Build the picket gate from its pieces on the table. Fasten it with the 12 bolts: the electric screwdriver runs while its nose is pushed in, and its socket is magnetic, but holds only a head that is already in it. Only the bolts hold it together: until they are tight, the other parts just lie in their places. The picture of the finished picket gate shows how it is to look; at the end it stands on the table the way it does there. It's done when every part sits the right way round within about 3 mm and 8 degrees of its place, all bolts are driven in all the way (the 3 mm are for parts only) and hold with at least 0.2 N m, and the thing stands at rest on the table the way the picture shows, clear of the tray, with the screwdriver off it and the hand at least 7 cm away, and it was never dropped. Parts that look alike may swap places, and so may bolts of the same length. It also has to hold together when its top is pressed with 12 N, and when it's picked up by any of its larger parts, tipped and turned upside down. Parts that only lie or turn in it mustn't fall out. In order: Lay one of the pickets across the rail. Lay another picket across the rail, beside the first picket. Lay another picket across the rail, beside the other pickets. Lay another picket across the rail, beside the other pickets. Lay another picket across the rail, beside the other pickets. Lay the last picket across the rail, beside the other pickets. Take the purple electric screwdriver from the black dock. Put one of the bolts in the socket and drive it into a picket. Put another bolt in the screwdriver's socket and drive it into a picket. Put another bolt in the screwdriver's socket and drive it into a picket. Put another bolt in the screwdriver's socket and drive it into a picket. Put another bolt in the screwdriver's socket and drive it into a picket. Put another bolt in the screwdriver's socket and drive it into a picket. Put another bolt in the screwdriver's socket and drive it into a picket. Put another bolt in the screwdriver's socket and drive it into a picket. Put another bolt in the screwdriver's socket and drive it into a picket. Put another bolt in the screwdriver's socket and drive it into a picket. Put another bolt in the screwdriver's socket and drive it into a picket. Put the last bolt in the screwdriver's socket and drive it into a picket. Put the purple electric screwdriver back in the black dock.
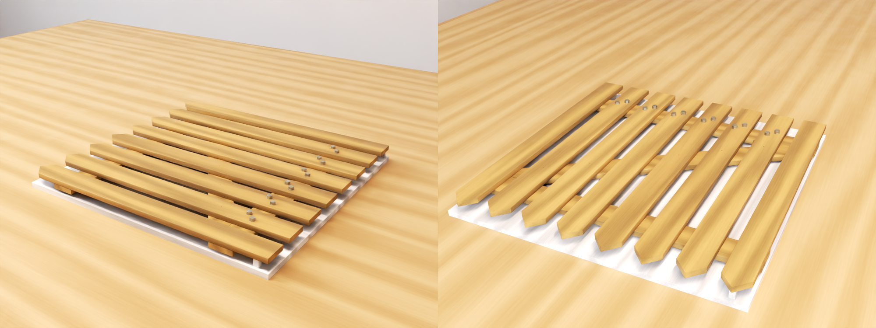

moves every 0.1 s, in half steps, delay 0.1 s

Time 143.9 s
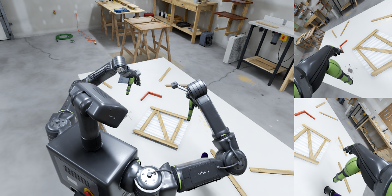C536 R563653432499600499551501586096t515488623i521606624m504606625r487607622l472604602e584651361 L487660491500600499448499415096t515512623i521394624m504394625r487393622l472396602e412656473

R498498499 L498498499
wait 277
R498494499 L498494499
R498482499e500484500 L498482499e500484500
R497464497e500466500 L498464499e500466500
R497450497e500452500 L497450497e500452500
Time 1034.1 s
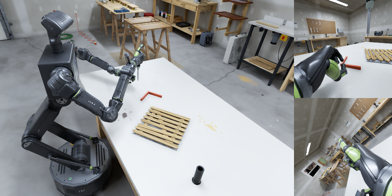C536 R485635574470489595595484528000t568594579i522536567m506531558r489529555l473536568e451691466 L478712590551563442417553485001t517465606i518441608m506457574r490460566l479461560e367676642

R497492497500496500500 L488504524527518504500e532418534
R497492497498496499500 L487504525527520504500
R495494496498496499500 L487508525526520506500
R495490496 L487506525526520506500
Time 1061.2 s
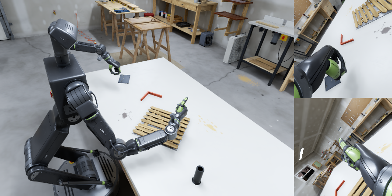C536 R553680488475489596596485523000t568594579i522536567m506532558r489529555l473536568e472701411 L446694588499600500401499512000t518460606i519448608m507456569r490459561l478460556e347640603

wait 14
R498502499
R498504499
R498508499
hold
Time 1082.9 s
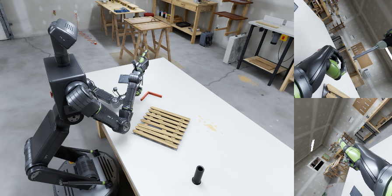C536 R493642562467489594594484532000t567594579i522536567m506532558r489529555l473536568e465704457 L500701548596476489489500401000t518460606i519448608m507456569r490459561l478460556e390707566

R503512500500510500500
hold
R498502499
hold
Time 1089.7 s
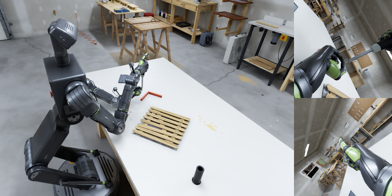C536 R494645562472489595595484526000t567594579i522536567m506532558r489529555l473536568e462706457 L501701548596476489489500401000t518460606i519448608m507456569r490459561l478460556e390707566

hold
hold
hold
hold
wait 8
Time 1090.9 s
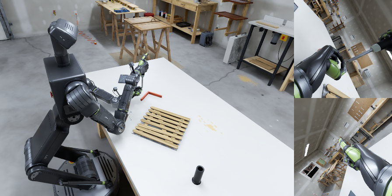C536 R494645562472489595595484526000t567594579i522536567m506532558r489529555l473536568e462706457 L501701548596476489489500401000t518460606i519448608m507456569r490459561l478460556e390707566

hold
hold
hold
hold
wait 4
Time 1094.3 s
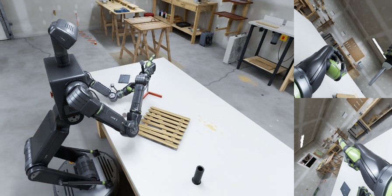C536 R505646552461502592592495539000t567594579i522536567m506532558r489529555l473536568e483695441 L494702562592479468472520406000t517463606i519442608m506456574r490460566l478461559e381698581

R542514455487490503500 L467512569531522510500
R544514453490490500500 L468514567531520513500
R544516453493490499500 L468516567530516517500
R542516452496492499500 L470514566529514518500e477438538
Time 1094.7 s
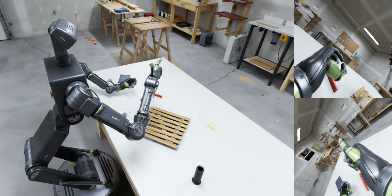C536 R516651542453509588588500547000t567594579i522536567m506532558r489529554l473536568e493683425 L486707578586499450454538420000t517463606i519442608m506456574r490460566l478461559e371681595

R538518454497494497500 L469514563528514523500
R538518454498496496500 L471514561527512524500
R535518454501498496500 L472516560525508526500
R535518451504500495500 L472516560526504529500
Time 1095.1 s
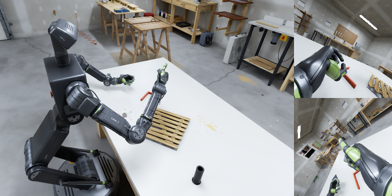C536 R525655532451510587587498549000t567594579i522536566m506532558r489529554l473536568e492682417 L479711592580524445440543432000t517463606i519442608m506456574r490460566l478461559e366670601

R533520450507500495500 L473514555526502529500
R535520448508502494500 L474512554524502530500
R533520450509504495500 L475512552522500531500
R533520450509504495500 L475512552520496532500
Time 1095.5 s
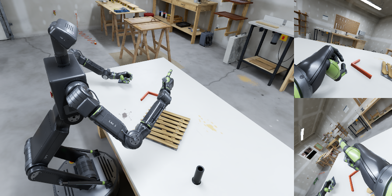C536 R531659523452507588587493548000t567594579i522536566m506532558r489529554l473536568e489685414 L474715603572548449431540440000t517463606i519442608m506456574r490460566l478461559e362663603

R532520449509506495500 L475514549520494532500
R530520447508508496500 L475514549520492532500
R529522446510510498500 L476512548517490532500
R530522447510510498500 L476512545516488534500
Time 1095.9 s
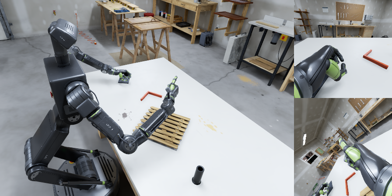C536 R540665511458501591590487542000t567594579i522536566m506532558r489529554l473536568e482692411 L468721616558572463425530441000t517463606i519442608m506456574r490460566l478461559e359654605

R530522447508510499500i500502495 L478512546516486531500
R529522446508512499500 L478514546516484531500
R526522446508514499500l500500497 L479514545515482533500
R525520448509514502500 L480512543513482531500
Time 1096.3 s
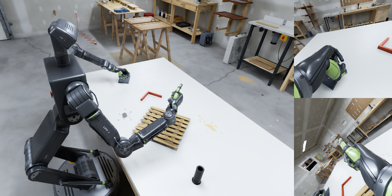C536 R546669501465495594593484534000t567594579i522536566m506532558r489529554l473536568e478696411 L463724625545586475426520436000t517463606i519442608m506456574r490460566l478461559e359651605

R524520452506512502500e482512493 L481512542512480530500
R520520460506510502500 L481514542513478529500
R513518472504506501500 L481514542513476529500
R504514485503504500500 L481514542511476527500
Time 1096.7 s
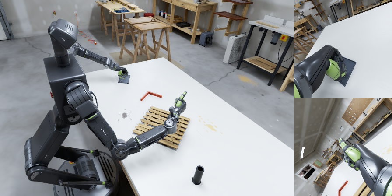C536 R552674491474489596596484524000t567594579i522536566m506532558r489529554l473535568e473700410 L457729637524596490435509425000t517463606i519442608m506456574r490460566l478461559e363650606

R502506494 L483512540510476526500
R500502497 L481514539508476525500
L486512530508482519500
R498500499 L492510519505488512500
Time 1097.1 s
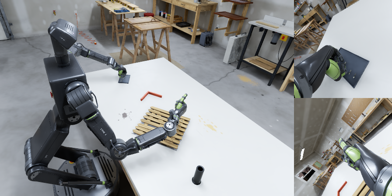C536 R552676491475488596596484523000t567594579i522536566m506532558r489529554l473535568e472701411 L454732644509600498446503416000t517463606i519442608m506456574r490460566l478461559e367651607

L495506509503494505500
R497500500 L497504500
L500502497
R498500499 L500502497500500500500
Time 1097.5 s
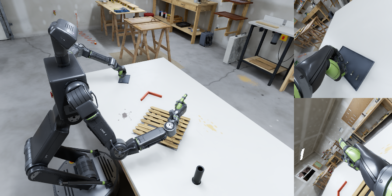C536 R552676491475488596596484523000t567594579i522536566m506532558r489529554l473535568e472701411 L453733646506600500449503414000t517463606i519442608m506456574r490460566l478461559e370652607

hold
hold
L498498499
hold
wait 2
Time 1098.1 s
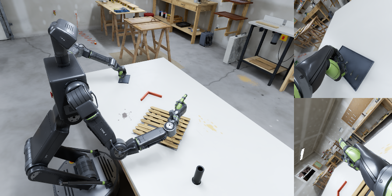C536 R552677491475488596596484523000t567594579i522536566m506532558r489529554l473535568e472701411 L453734646506600500449503414000t517463606i519442608m506456574r490460566l478461559e371652607

hold
hold
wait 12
R497498497
R497502497
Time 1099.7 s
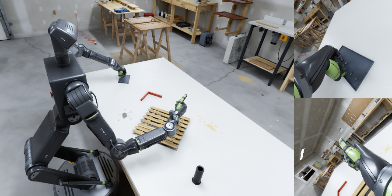C536 R552677491475489596596484523000t567594579i522536566m506532558r489529554l473535568e472701411 L453734646506600500449503414000t517463606i519442608m506456574r490460566l478461559e371652607

R498502496
R498500496
hold
hold
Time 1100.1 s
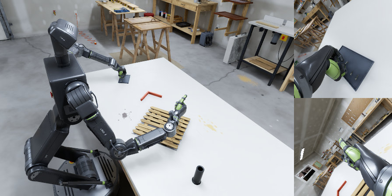C536 R552677491475488596596484523000t567594579i522536566m506532558r489529554l473535568e471701411 L453734646506600500449503414000t517463606i519442608m506456574r490460566l478461559e371652607

hold
hold
hold
hold
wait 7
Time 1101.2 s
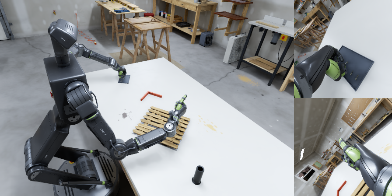C536 R552677491475489596596484523000t567594579i522536566m506532558r489529554l473535568e471701411 L453734646506600500449503414000t517463606i519442608m506456574r490460566l478461559e371652607

R498500499
R498504499
R498506499
R498506499
R498504499
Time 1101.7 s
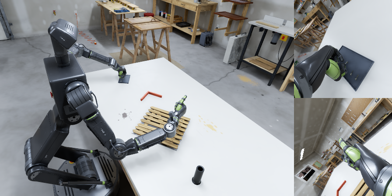C536 R552679491475488596596484523000t567594579i522536566m506532558r489529554l473535568e471702412 L453734646506600500449503414000t517463606i519442608m506456574r490460566l478461559e371652607

R500504497
R500504497
R498506499
R498510499
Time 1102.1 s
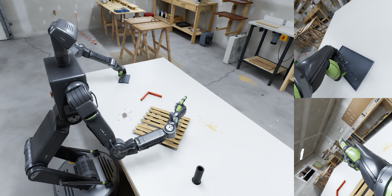C536 R552680491475488596596484523000t567594579i522536566m506532558r489529554l473535568e471702412 L453734646506600500449503414000t517463606i519442608m506456574r490460566l478461559e371652607

R500498497
hold
R500498497
hold
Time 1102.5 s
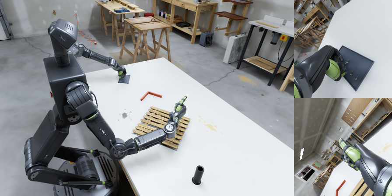C536 R552680491475489596596484523000t567594579i522536566m506532558r489529554l473535568e471702412 L453734647506600500449503414000t517463606i519442608m506456574r490460566l478461559e371652607

hold
hold
hold
hold
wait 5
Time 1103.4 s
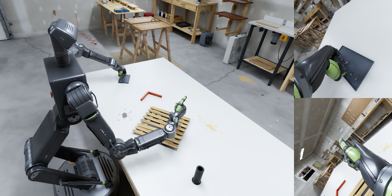C536 R552680491475489596596484523000t567594579i522536566m506532558r489529554l473535568e471702412 L453734646506600500449503414000t517463606i519442608m506456574r490460566l478461559e371652607

hold
hold
hold
hold
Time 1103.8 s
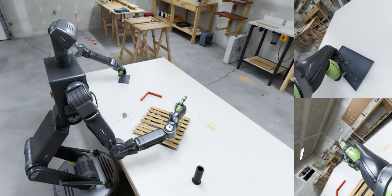C536 R552680491475489596596484523000t567594579i522536566m506532558r489529554l473535568e471702412 L453734646506600500449503414000t517463606i519442608m506456574r490460566l478461559e371652607

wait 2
R498500499
R498504499
R498506499
R500508500
R500508500
R498508499
hold
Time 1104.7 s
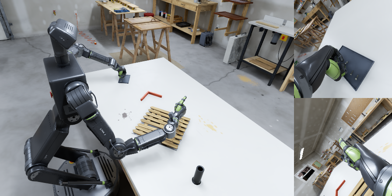C536 R552680491475489596596484523000t567594579i522536566m506532558r489529554l473535568e471702413 L453734647506600500449503414000t517463606i519442608m506456574r490460566l478461559e371652607

hold
hold
hold
hold
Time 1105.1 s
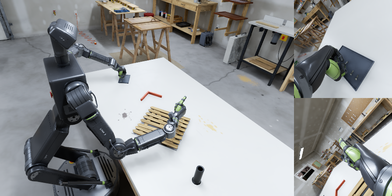C536 R552681491475490596596484523000t567594579i522536566m506532558r489529554l473535568e471702413 L453734647506600500449503414000t517463606i519442608m506456574r490460566l478461559e371652607

R500506497e491512526
R500508497
hold
R500508497
